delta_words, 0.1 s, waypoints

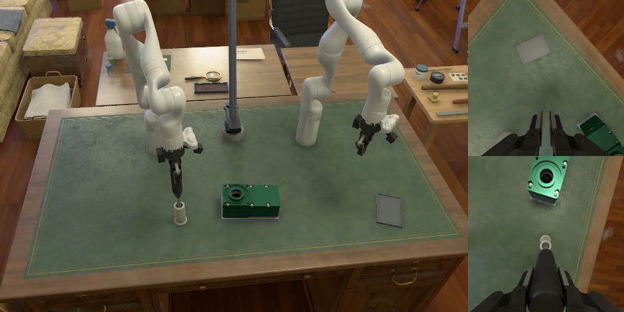R -169 1085 986, 1 100 -1, 29 -1 -96, 36. L 481 1058 1098, 0 100 0, -61 0 -79, 10. Camera 1349, 2 71 70, 100 -2 0

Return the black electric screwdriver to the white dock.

R down 53 near 1 tipaway 0 close 36 L right 0 tipaway 0
